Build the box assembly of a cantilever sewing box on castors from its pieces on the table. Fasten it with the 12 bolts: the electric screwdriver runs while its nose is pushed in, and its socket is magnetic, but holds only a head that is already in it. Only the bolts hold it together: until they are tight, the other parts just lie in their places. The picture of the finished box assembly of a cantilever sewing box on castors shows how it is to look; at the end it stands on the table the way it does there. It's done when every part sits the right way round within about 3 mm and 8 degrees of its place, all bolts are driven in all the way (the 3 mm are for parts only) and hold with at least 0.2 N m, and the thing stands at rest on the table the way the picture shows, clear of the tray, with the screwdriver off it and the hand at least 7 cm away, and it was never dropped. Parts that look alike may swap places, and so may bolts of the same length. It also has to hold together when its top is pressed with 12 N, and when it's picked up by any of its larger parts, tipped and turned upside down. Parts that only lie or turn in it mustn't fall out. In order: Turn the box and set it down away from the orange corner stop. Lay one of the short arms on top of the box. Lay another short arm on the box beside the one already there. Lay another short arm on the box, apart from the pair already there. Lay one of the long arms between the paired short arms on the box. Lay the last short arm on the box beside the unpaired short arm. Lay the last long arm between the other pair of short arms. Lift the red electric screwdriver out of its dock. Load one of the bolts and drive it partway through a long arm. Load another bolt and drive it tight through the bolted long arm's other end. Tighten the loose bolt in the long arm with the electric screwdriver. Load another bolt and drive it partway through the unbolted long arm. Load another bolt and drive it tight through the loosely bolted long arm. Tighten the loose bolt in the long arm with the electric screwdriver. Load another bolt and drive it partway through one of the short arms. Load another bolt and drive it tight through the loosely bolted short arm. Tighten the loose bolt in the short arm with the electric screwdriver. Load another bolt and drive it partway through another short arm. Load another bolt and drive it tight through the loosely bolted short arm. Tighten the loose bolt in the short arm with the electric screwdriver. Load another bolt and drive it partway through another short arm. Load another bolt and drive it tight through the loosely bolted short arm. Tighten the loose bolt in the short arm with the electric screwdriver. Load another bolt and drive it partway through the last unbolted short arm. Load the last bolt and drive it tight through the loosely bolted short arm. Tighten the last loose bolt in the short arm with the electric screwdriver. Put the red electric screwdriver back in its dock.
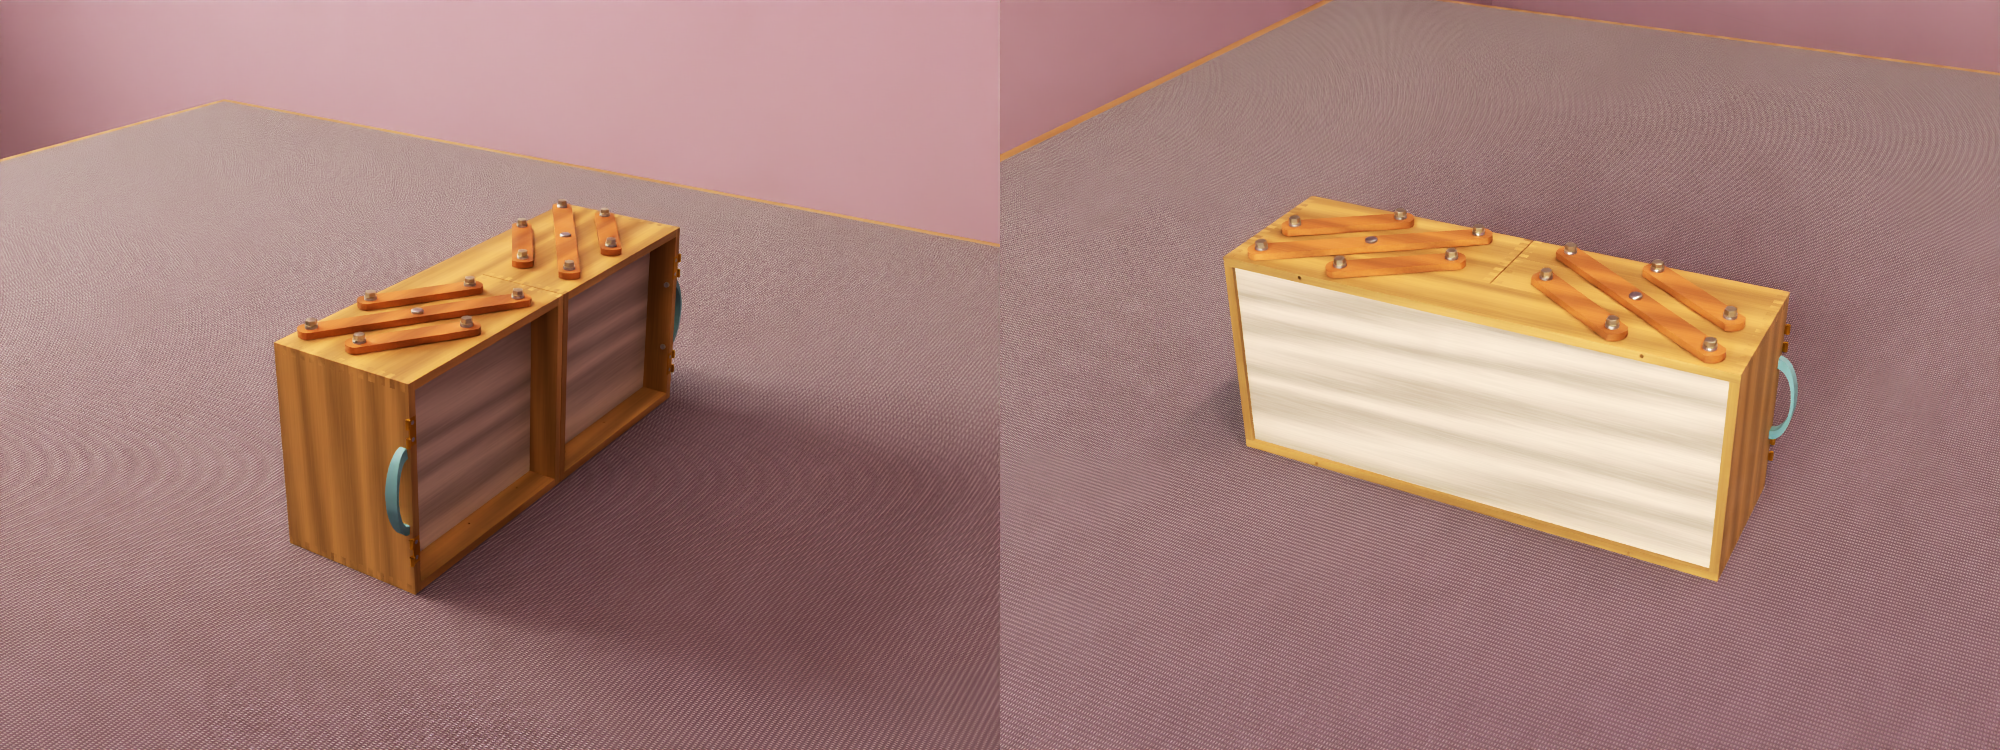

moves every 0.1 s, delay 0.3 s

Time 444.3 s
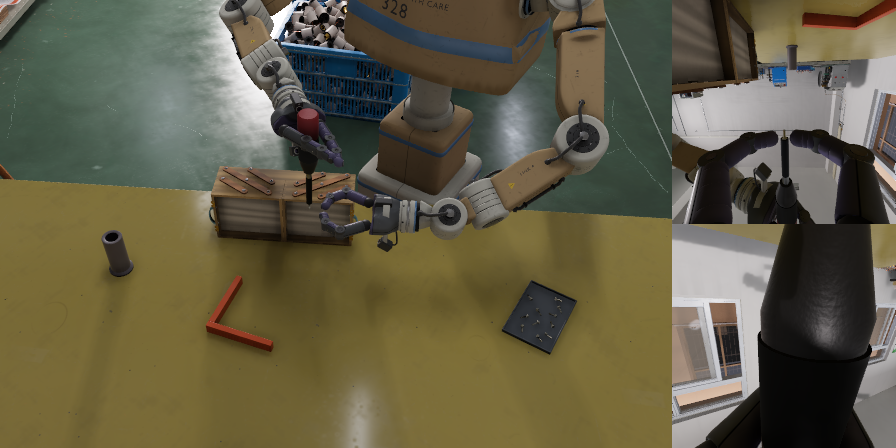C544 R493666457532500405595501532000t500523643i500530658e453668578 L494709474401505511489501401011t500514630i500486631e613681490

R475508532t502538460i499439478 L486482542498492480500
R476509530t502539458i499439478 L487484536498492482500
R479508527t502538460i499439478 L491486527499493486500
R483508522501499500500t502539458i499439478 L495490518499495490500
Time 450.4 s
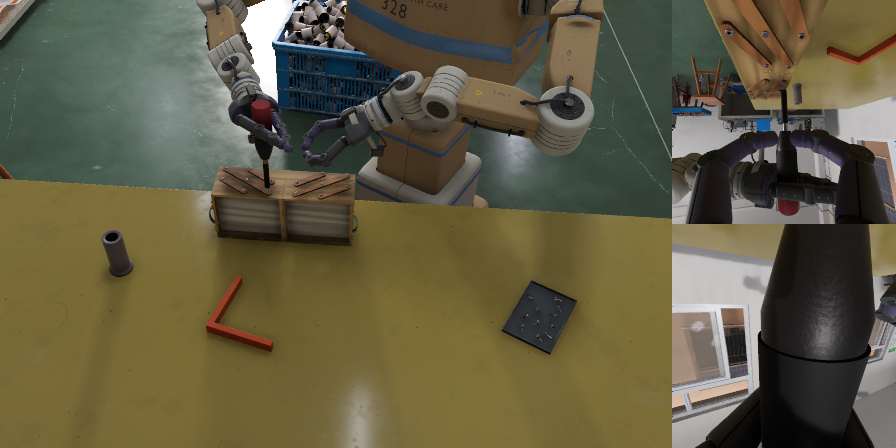C544 R472679481532501405595500532000t500523643i500530658e438673603 L486699502414550491511500401011t500514630i500486631e598665484

Rt502539458i498439478
Rt502538460i498439478
Rt502539458i498439478
Rt502538460i498439478
Rt502539458i498439478
Rt502538460i498439478
Rt502539458i498439478
Rt502538460i498439478
Rt502539458i498439478
Rt502538460i498439478
Rt502539458i498439478
Rt502538460i498439478
R501498501t502539458i498439478
R501497501t502538460i498439478
R501496502t502539458i498439478
Rt502538460i498439478
Rt502539458i498439478
R502497501t502538460i498439478
R502499501t502539458i498439478
R502500501t502538460i498439478
R501500501t502539458i498439478
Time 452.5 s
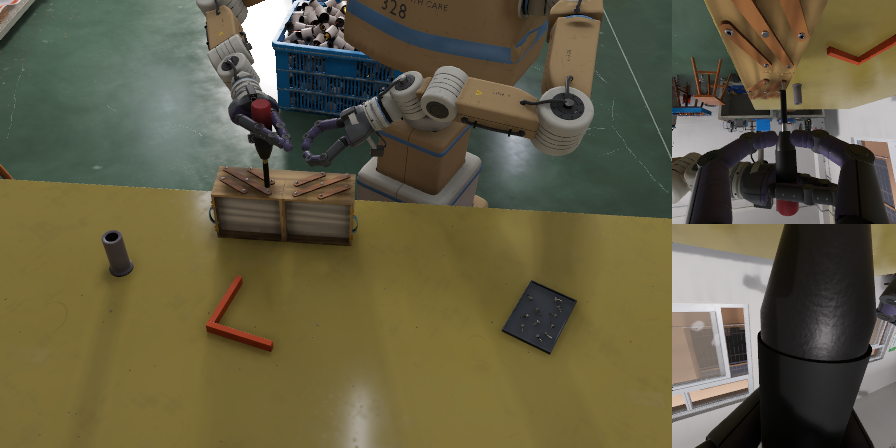C544 R472679481532500405595500532000t500523643i500530658e438674604 L486699502414550491511500401011t500514630i500486631e598665484

R501499500t502538460i498439478
R501499500t502539458i498439478
Rt502538460i498439478
R501498501t502539458i498439478
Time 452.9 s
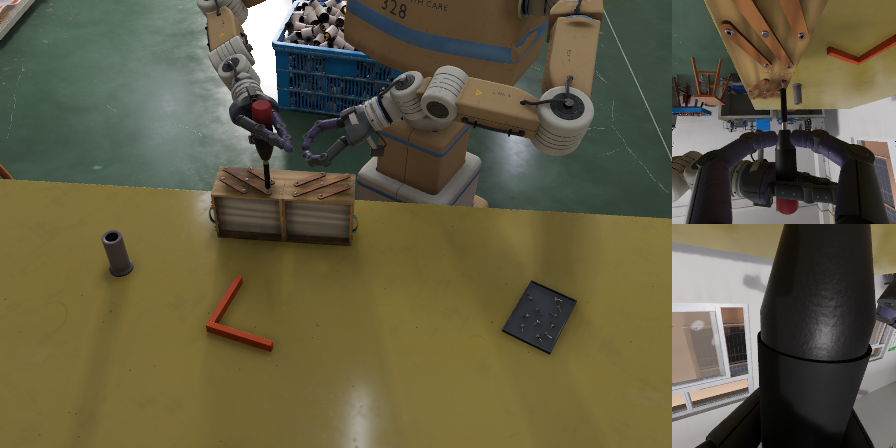C544 R472679482532500405595500532000t500523643i500530658e438674604 L486699501414550491511500401011t500514630i500486631e598665484

Rt502538460i498439478
Rt502539458i498439478
Rt502538460i498439478
Rt502539458i498439478
Rt502538460i498439478
Rt502539458i498439478
Rt502538460i498439478
Rt502539458i498439478
Rt502538460i498439478
Rt502539458i498439478
Rt502538460i498439478
Rt502539458i498439478
Rt502538460i498439478
Rt502539458i498439478
Rt502538460i498439478
Rt502539458i498439478
Rt502538460i498439478
Rt502539458i498439478
Rt502538460i498439478
Rt502539458i498439478
Rt502538460i498439478
R502498501t502539458i498439478
Rt502538460i498439478
R503499501t502539458i498439478
Rt502538460i498439478
R502499500t502539458i498439478
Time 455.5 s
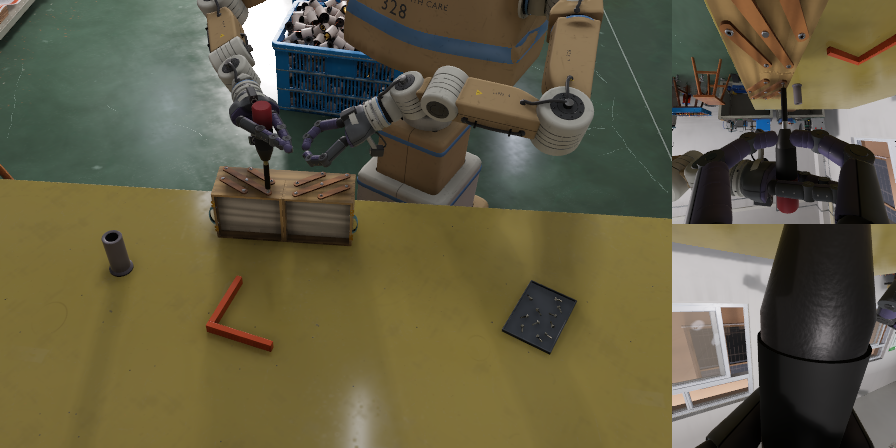C544 R472679481532500405595500532000t500523643i500530658e438674604 L486699502414550491511500401011t500514630i500486631e598665484

R501499500t502538460i498439478
R501500501t502539458i498439478
R501500501t502538460i498439478
Rt502539458i498439478
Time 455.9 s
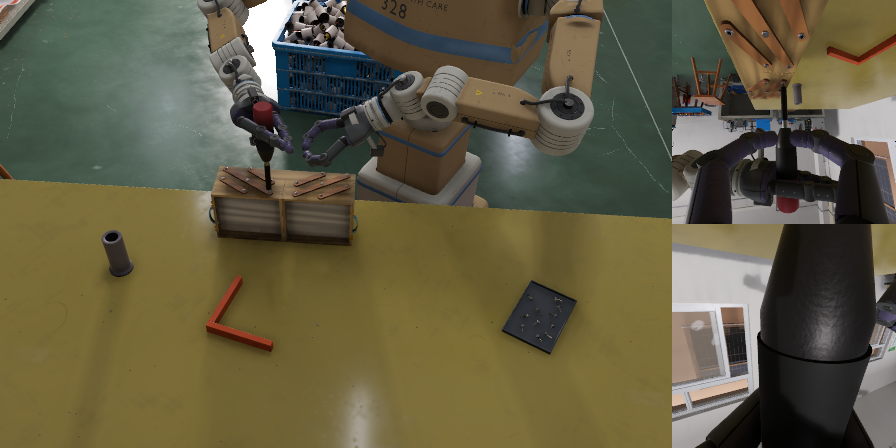C544 R473680481532500405595500532000t500523643i500530658e438675603 L486699502414550491511500401011t500514630i500486631e598665484

R501499501t502538460i498439478
Rt502539458i498439478
Rt502538460i498439478
Rt502539458i498439478
Rt502538460i498439478
Rt502539458i498439478
Rt502538460i498439478
Rt502539458i498439478
Rt502538460i498439478
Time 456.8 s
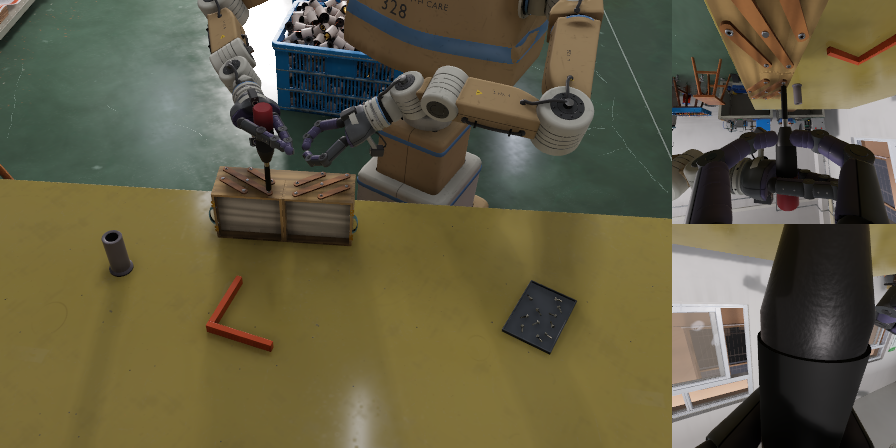C544 R473680481532500405595500532000t500523643i500530658e438675603 L486699502414550491511500401011t500514630i500486631e598665484

Rt502539458i498439478
Rt502538460i498439478
Rt502539458i498439478
Rt502538460i498439478
Rt502539458i498439478
Rt502538460i498439478
Rt502539458i498439478
Rt502538460i498439478
Rt502539458i498439478
Rt502538460i498439478
Rt502539458i498439478
Rt502538460i498439478
Rt502539458i498439478
Rt502538460i498439478
Rt502538458i498439478
Rt502538460i498439478
Rt502538458i498439478
Rt502538460i498439478
Rt502538459i498439478
Rt502538460i498439478
Rt502538459i498439478
Rt502538460i498439478
Rt502538459i498439478
Rt502538461i498439478
Rt502538459i498439478
Rt502538461i498439478
Rt502538459i498439478
Rt502538460i498439478
Rt502538459i498440478
Rt502538460i498439478
Rt502538459i498439478
Rt502538460i498439478
Rt502538459i498439478
Rt502538461i498439478
Rt502538459i498439478
Rt502538461i498439478
Rt502538459i498439478
Rt502538460i498439478
Rt502538459i498439478
Rt502538460i498439478
Rt502538459i498439478
Rt502538460i498439478
Rt502538459i498439478
Rt502538460i498439478
Rt502538459i498439478
Rt502538461i498439478
Rt502538459i498439478
Rt502538461i498439478
Rt502538459i498439478
Rt502538460i498439478
Rt502538459i498439478
Rt502538460i498439478
Rt502538459i498439478
R501501501t502538460i498439478
R501503501499500500500t502538459i498439478
R501504501t502538461i498439478
R501504501499500499500t502538459i498439478
Rt502538461i498439478
Rt502538459i498439478
